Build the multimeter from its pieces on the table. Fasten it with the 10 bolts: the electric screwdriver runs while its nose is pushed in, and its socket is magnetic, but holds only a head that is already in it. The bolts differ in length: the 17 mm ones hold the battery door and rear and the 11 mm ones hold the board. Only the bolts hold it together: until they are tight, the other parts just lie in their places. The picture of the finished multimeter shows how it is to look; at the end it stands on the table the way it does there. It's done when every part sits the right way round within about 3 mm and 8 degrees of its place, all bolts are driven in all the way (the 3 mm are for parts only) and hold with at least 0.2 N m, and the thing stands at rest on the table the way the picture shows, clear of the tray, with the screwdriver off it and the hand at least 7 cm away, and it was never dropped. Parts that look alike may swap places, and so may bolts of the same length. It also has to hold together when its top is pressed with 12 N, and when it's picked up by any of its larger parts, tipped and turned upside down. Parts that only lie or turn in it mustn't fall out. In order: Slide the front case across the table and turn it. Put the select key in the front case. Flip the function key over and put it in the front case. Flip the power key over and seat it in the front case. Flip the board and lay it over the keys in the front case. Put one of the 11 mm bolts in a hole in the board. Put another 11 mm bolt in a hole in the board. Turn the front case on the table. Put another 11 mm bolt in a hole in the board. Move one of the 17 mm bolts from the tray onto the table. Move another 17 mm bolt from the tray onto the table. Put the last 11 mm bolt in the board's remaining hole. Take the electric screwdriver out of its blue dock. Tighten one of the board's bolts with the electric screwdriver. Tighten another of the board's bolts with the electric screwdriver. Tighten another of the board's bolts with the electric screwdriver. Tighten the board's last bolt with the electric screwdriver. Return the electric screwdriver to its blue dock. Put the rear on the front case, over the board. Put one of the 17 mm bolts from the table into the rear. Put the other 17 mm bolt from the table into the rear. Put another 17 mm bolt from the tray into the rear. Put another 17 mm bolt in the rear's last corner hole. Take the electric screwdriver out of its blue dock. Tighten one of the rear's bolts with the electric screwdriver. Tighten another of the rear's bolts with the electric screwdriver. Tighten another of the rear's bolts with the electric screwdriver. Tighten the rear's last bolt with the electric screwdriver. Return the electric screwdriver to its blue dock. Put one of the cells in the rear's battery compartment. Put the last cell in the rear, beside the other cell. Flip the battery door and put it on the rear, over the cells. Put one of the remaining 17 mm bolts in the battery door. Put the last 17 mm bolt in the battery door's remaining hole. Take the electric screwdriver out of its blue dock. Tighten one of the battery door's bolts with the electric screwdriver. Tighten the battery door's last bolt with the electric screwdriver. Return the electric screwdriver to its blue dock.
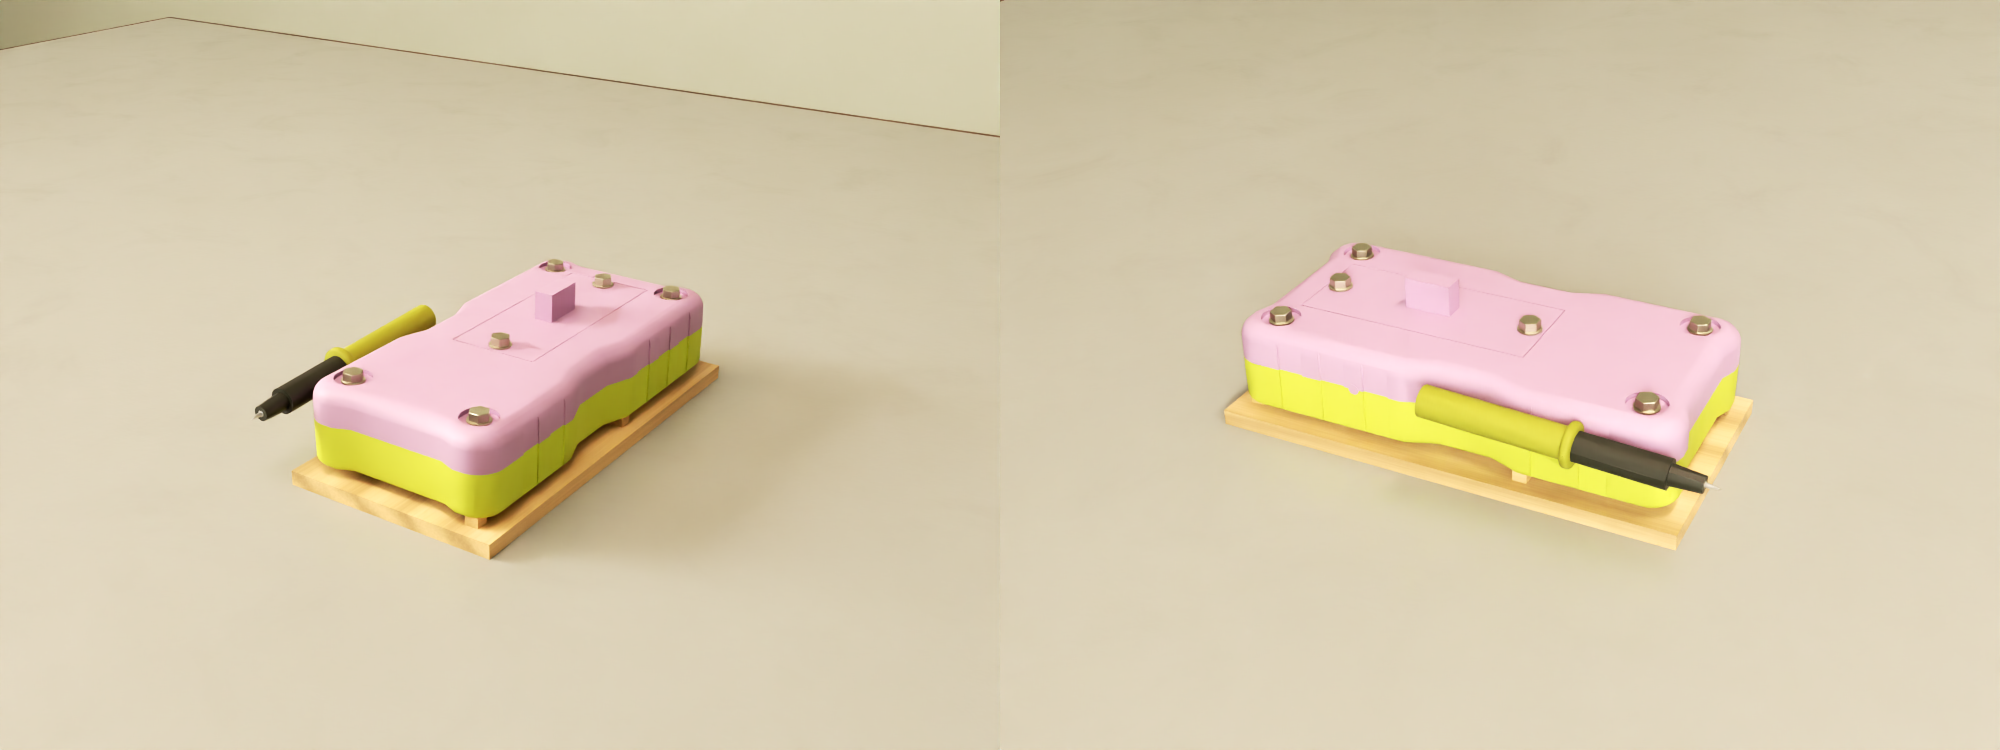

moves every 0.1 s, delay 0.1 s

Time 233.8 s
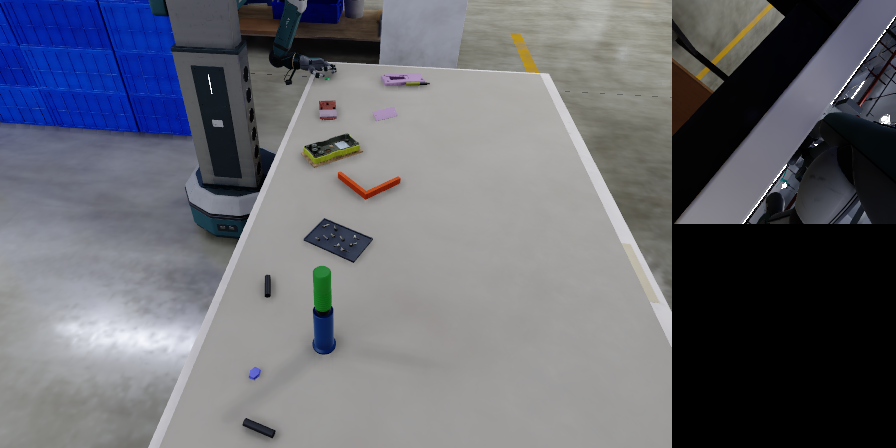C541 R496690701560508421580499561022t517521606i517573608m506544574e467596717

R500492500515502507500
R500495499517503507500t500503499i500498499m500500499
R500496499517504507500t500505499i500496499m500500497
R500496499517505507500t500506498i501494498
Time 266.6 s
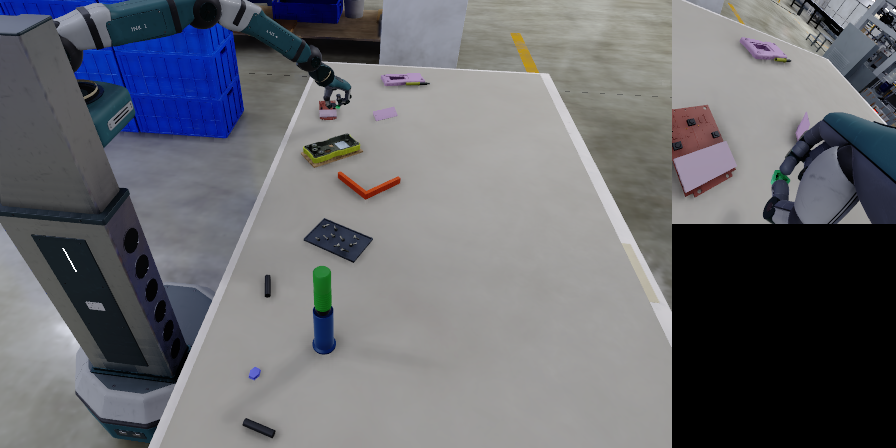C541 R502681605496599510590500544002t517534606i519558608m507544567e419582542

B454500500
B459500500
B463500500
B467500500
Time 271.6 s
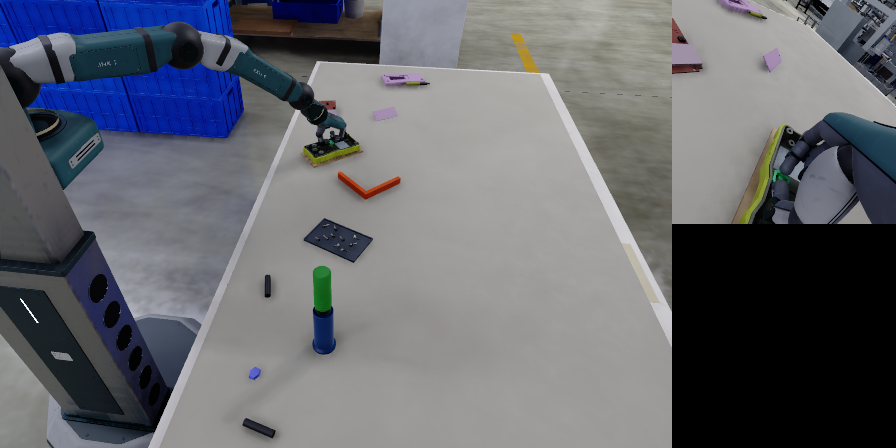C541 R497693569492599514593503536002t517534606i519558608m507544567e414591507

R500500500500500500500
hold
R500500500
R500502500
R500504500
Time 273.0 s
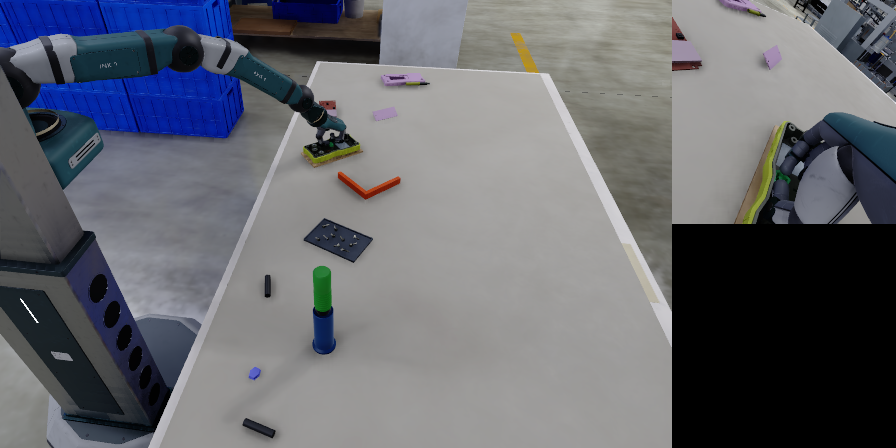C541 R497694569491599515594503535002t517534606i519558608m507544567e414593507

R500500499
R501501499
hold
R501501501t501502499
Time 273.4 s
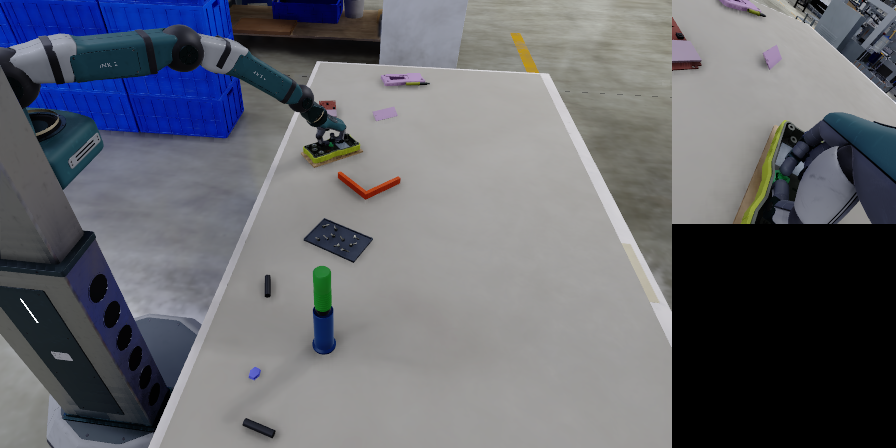C541 R497694569492599515594503535002t517534606i518557608m507544567e414593507

hold
R500501502t500502499
R499501502
R498501501t500502499
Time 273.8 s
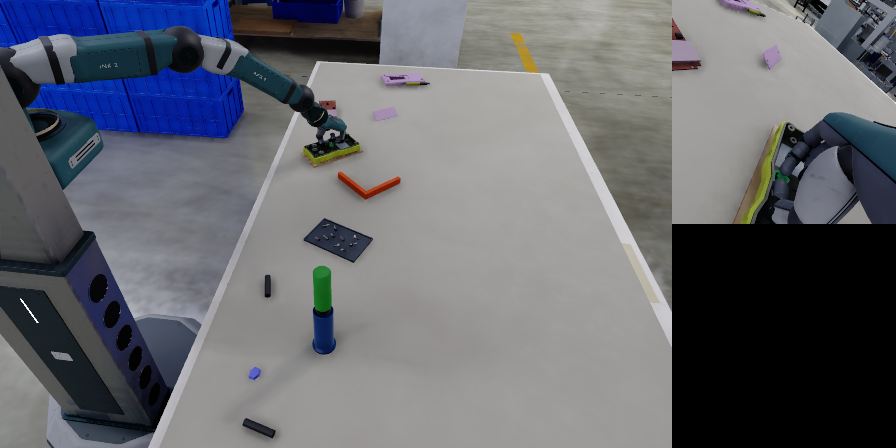C541 R497694569491599515594503535001t518534606i518557608m507544567e414593507

R498500500t500502500i500498500
R499500499
R499500499
R500500498i500498500
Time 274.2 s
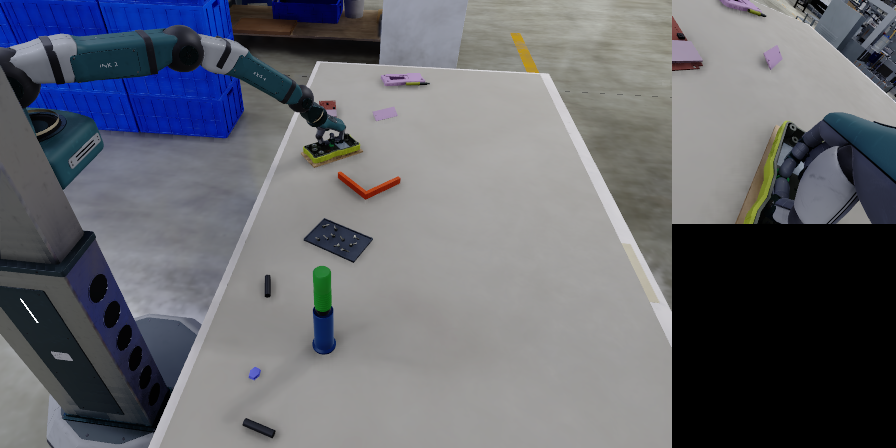C541 R497694569491599515594503535000t518536606i519554607m507544567e414593507

R501500498t500502499
hold
R502500500i500499500
R503500501t500502500i500499500
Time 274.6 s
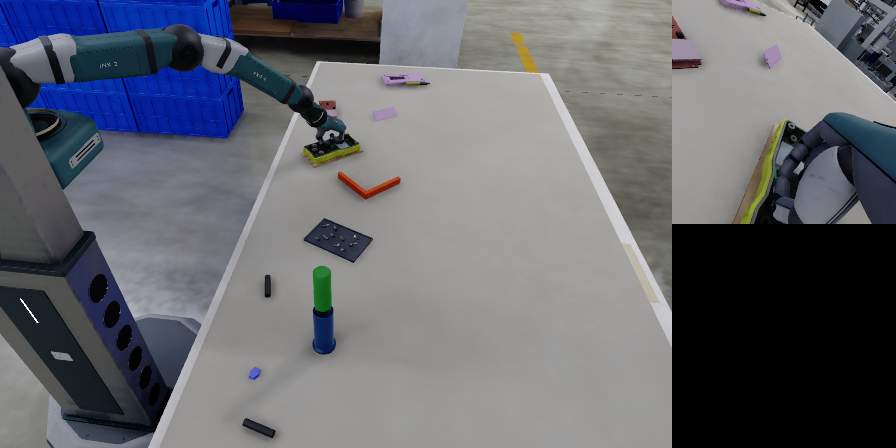C541 R497694568491599515594503535000t518537605i519552607m507544567e414592507

hold
R500501501i500499500
R498501501t500503499i500499500
R500500500
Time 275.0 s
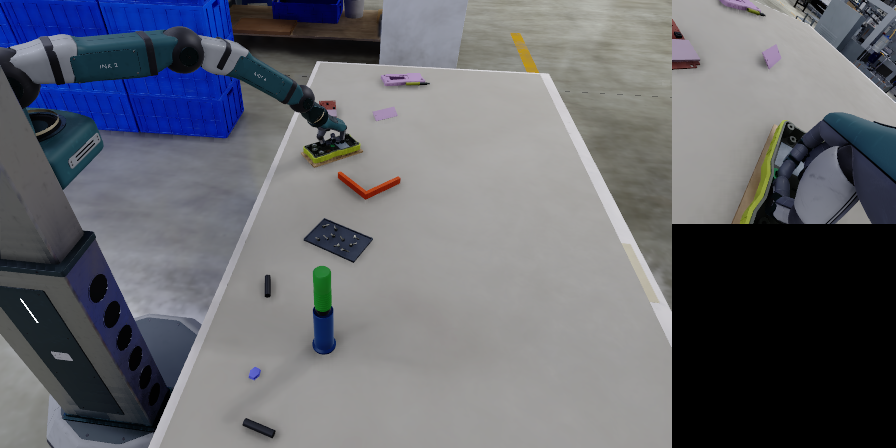C541 R497694569491599515594503535000t518537606i519551607m507544567e414594507

hold
Ri500498499
hold
hold
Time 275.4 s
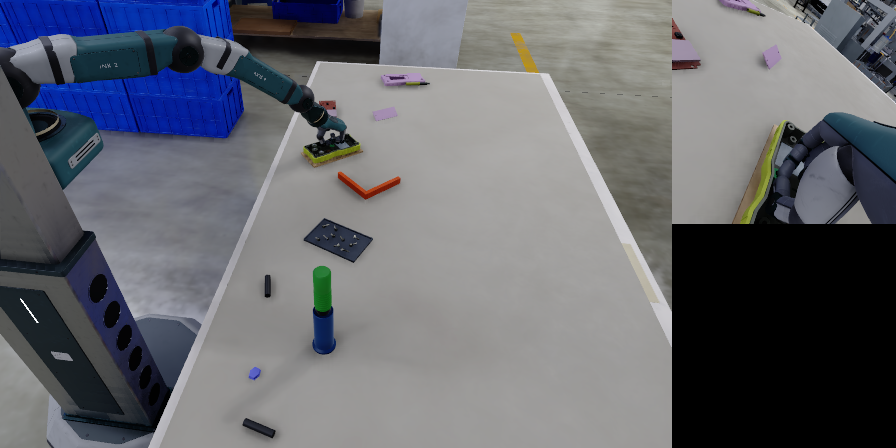C541 R497694569492599515594503535000t518538606i519551607m507544567e414593507

Ri500499500
hold
Rt500500499i499503501m500500502
Rt500497500i499508501m500499504
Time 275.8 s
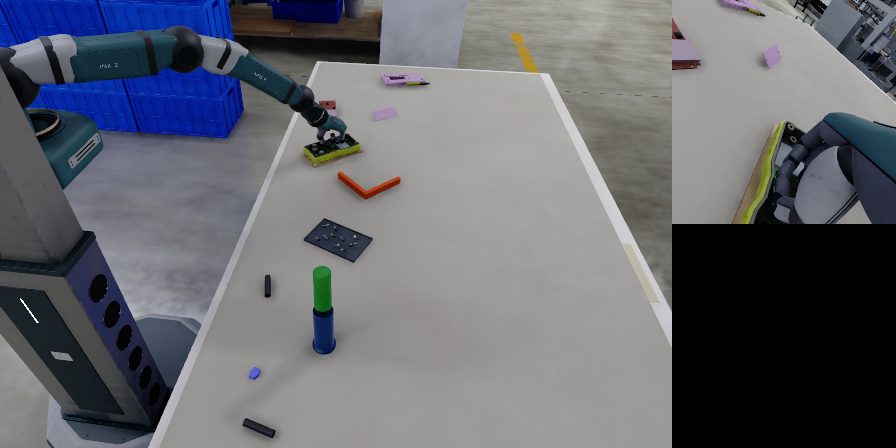C541 R497694569492599515594503535000t518538606i519550607m507544567e414593507

Rt500496501i499510501m500500503
Rt500496501m500500502
Rm500500502
Rt500493502i499507500m499500504
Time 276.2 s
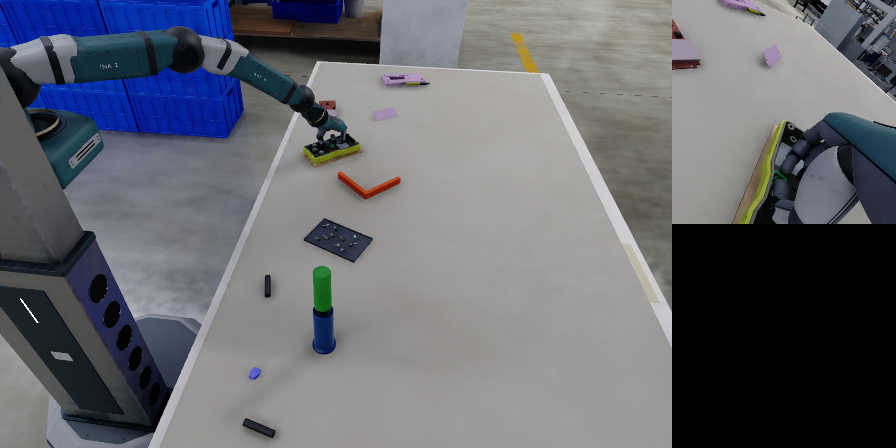C541 R497694569491599515594503535003t518534606i518560608m507544570e414593507

Ri499506500
Rt500495501
Rt500498499m500500501
R500495500
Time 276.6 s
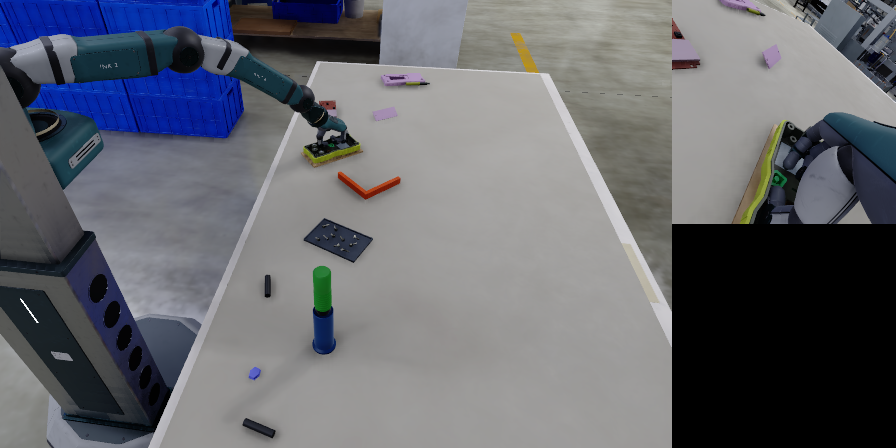C541 R497694569491599515594503535012t517528608i518566608m506544574e414593507

R501486499t500500499
R501478497
R502475495
R502480495499500500500
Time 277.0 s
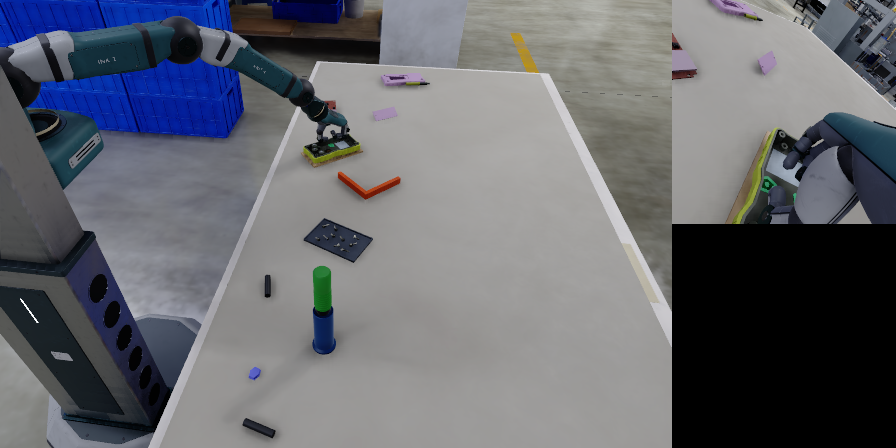C541 R498689568492599515594503535013t518527607i517567608m506544574e415588507

R501489497
hold
R500500500500500500500
hold
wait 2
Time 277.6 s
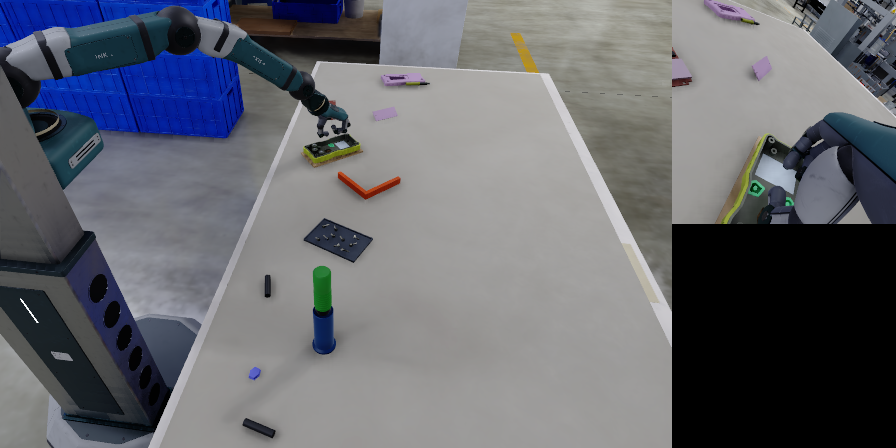C541 R498684567492599514594503535013t518527607i517567608m506544574e415583506

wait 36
R498493496
R497483489500501500500
R495482474500502499500
R492491459499503499500t500499500
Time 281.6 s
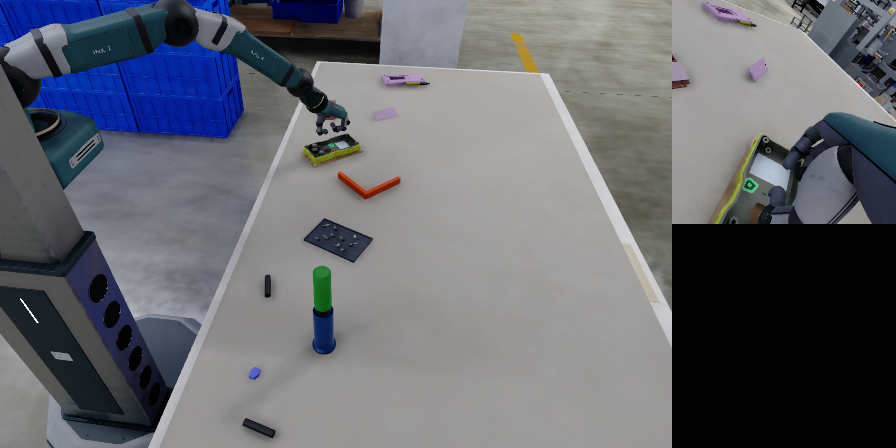C541 R497680564492599514594502534013t518527607i517567608m506544574e415578505

R490499451498504500500
R489500449498504500500i500501500
R489500448498504500500
R490500448498504499500
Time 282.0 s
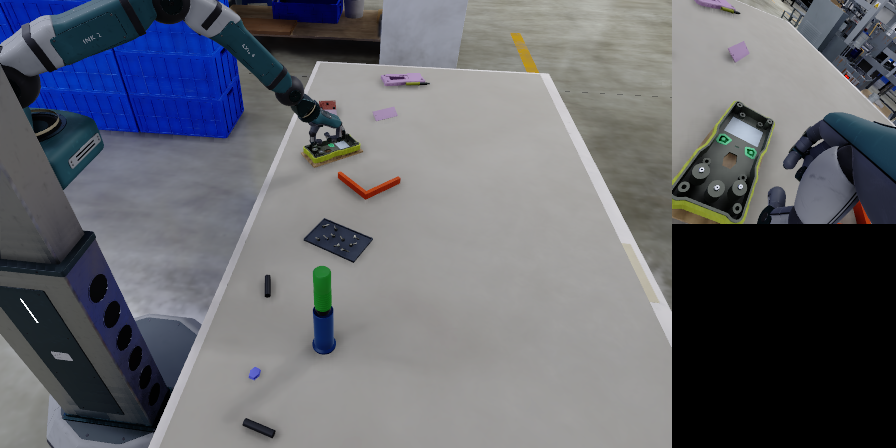C541 R493679544494599513596502529014t518526607i517567608m506544574e415564498

R490501449498505500500
R490501449498505500500
R490500448498505500500
R491500446498506500500t500499500i500501500
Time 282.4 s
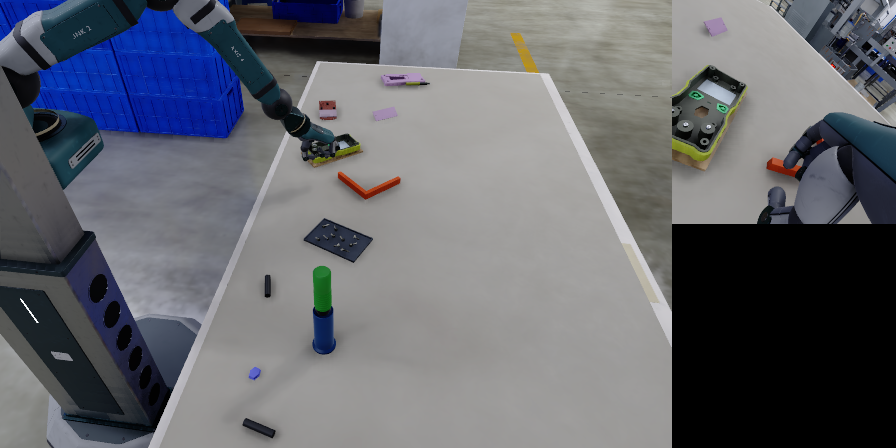C541 R488679523496599511597501522014t518526607i517568608m506544574e416555490

R491500446498506500500
R491500447498506500500
R490499447498507500500
R490500447498507500500
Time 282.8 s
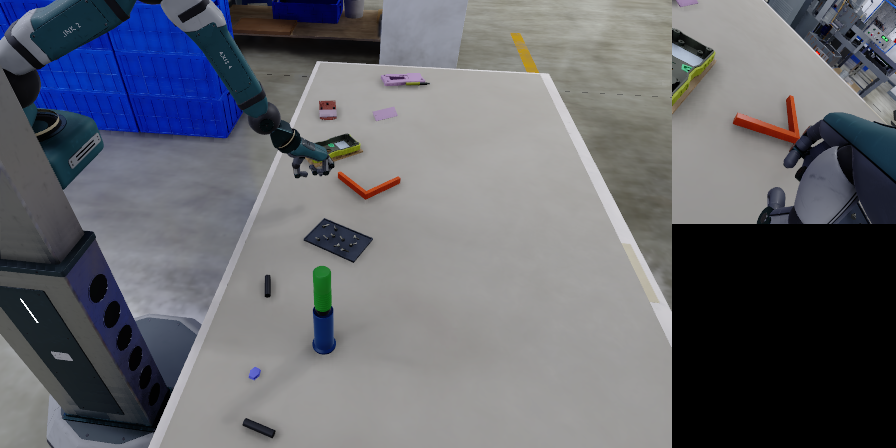C541 R484679501498600509599501513016t518526607i517569608m506544574e416549480

R491500447498507500500
R490501448498508500500t499499500
R490500448498508500500
R490500448498508500500i500501500
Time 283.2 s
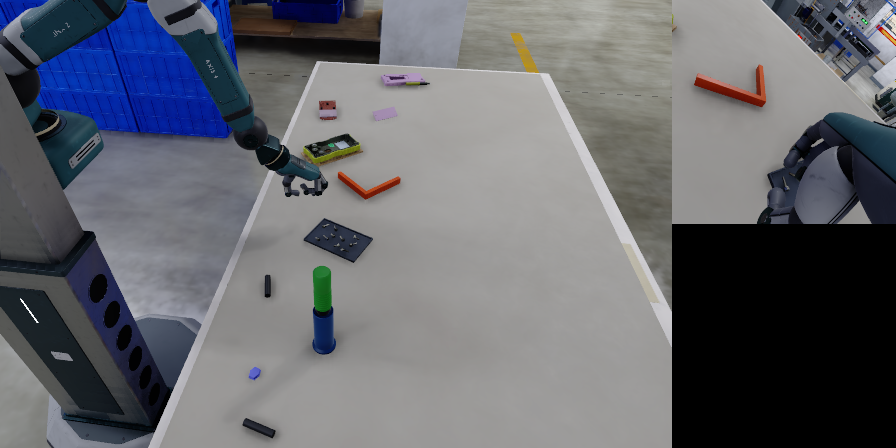C541 R480679483499600507600501504016t517525607i517569608m506544574e416546469

R490500447498508500500
R490500447498509500500t500499500
R489500447498509500500
R489500447498509500500
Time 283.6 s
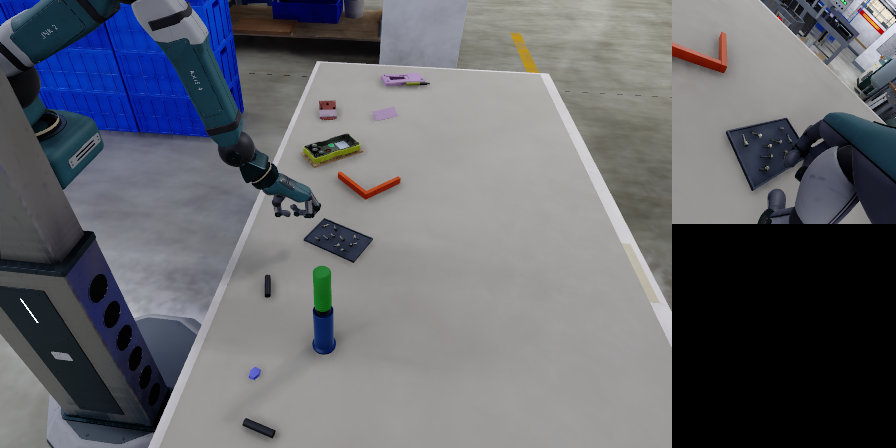C541 R476679462500600505600501492017t517525607i517569608m506544574e416544458

R490500447498509500500
R490500446498509500500i499501500
R489500446498509500500
R489500446498509501500t500499500
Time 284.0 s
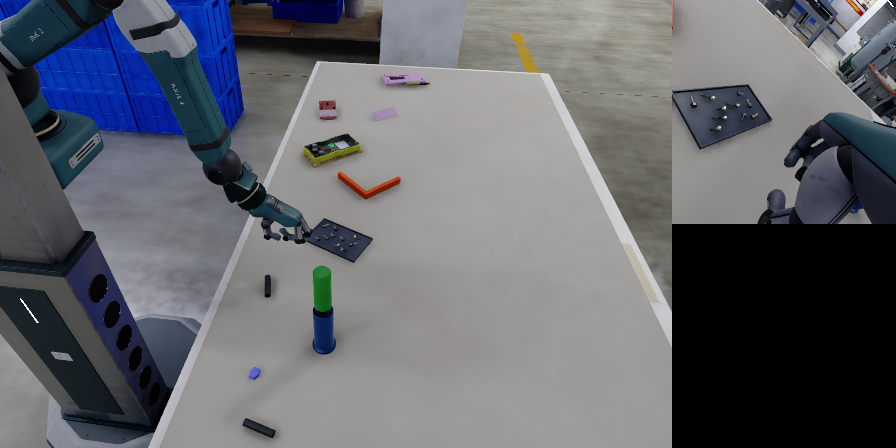C541 R472679441500600503598500479018t517524607i517570608m506544574e414543447

R490500449498508501500
R491500452498508500500
R493500466498506500500
R496500484
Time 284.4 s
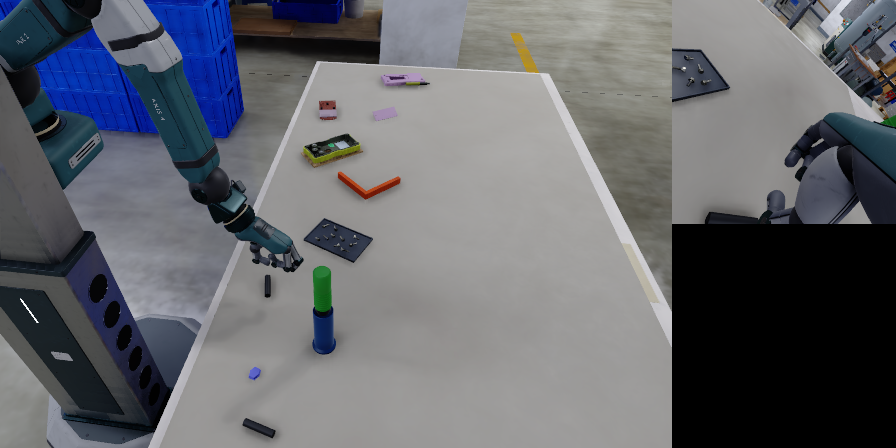C541 R467679418500600500594500466019t517523607i517570608m506544574e411543436

hold
hold
R500500499500500500500
B499500500
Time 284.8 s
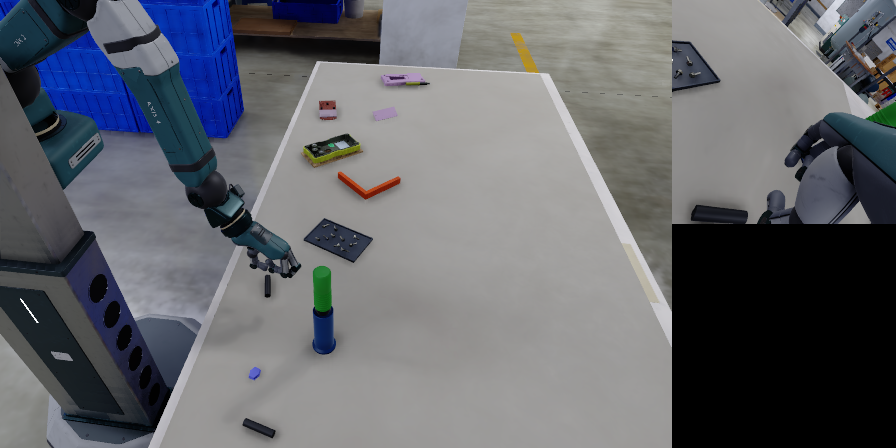C541 R466679416500600499594500465019t517523607i517570608m506544574e410543434

B491500500
B478500500
B463500500
B451500501
